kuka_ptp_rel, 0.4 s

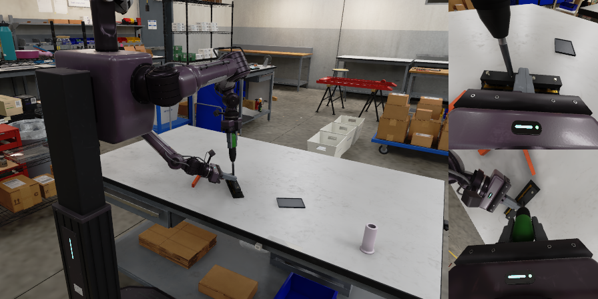R joints 100 16 -123 67 -73 19 -130, 571 -166 208, -6 -11 -99, 100 0 -6, 34. L joints 48 -1 -116 51 27 -14 -105, 541 -197 55, 65 -67 -35, -72 -69 0, 0. Torso joints 810. Base. Camera -656 -905 719, 79 50 -35, 54 -84 2

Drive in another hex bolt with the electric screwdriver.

R: PTP_REL {A1 0.53, A2 7.12, A3 1.53, A4 6.79, A5 3.67, A6 -2.59, A7 0.48}
R: GRIP(17.9)
L: PTP_REL {A1 0.01, A2 0.00, A3 0.02, A4 -0.04, A5 -0.04, A6 0.05, A7 0.04}
